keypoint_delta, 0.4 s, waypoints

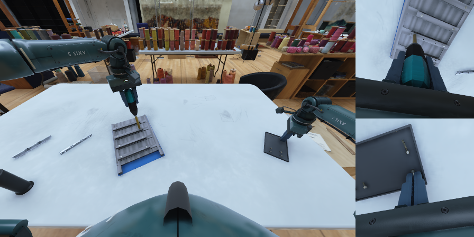R 536 475 378, 0 100 0, 57 0 82, 2. L -203 292 433, 0 100 0, -82 0 -57, 33. Base. Head 0 42. Camera 490, 0 67 74, 100 0 0

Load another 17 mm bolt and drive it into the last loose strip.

R498492500501500502496500495 L500504500527501518473500480
